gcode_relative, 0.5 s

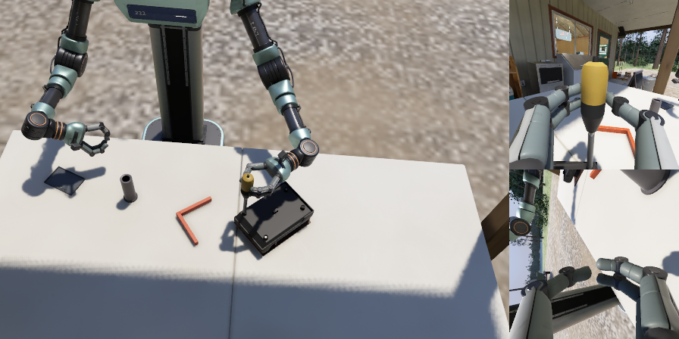R 469 -156 877, -22 84 -50, 41 -39 -82, 6, tips 0 -12 130, 12 11 130, -12 10 131. L 684 326 992, 64 -77 6, -77 -64 0, 30, tips 0 23 144, 12 -24 146, -12 -24 146. Base. Camera 1479 285 2164, -59 4 -81, -3 100 7

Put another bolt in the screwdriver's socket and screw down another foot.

T1 G91 G1 X0.0 Y0.0 Z0.0 A0.0 B0.0 C0.0 S6.0
T2 G91 G1 X0.0 Y0.3 Z-1.5 A0.0 B0.0 C0.0 S15.1
